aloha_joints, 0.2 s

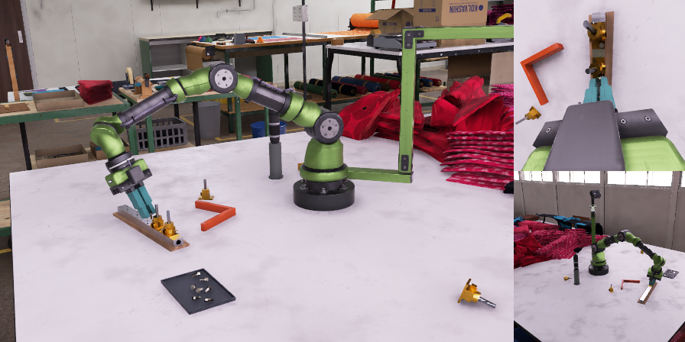R joints 52 57 3 59 -22 104 -152, 343 -353 58, -5 40 -91, 91 -35 -21, 8. Camera 1451 399 540, -89 -36 -29, -37 93 -4
[0.915, 0.987, 0.044, 1.023, -0.381, 1.808, -2.661, 0.09]

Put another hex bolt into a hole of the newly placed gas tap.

[0.916, 1.001, 0.045, 1.027, -0.372, 1.784, -2.652, 0.00]
